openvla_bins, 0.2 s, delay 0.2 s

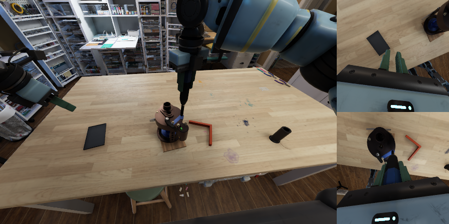R 61 -93 405, 0 71 71, 87 -35 35, 32. L -338 -19 379, 18 42 89, 88 33 -34, 17. Base. Head -6 45. Camera 529, 0 -71 -71

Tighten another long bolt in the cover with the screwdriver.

127 128 129 128 128 128 0 128 128 128 128 128 128 37 128 128 128 128 128
